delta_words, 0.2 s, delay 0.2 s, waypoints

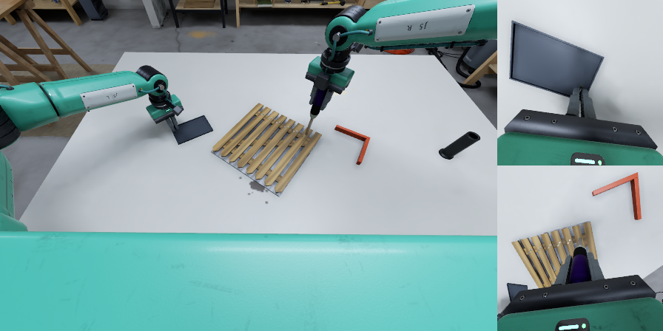R 218 424 486, 0 100 0, 76 0 -65, 29. L -296 587 534, 0 100 0, -78 0 -63, 5. Base. Camera 606, 0 86 52, 100 0 0

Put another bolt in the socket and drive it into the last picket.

R near 1 close 29 L right 9 near 7 open 3 B500500501
